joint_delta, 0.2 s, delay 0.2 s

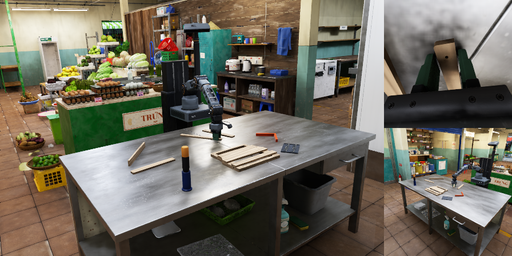R joints 16 66 57 0 57 133, 641 -162 774, 0 -1 -100, 52 -85 1, 32. Torso joints 455. Base. Camera 2202 -1342 1415, -81 51 -28, 54 84 -4

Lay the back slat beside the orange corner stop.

R500498501500502500468 B500500500
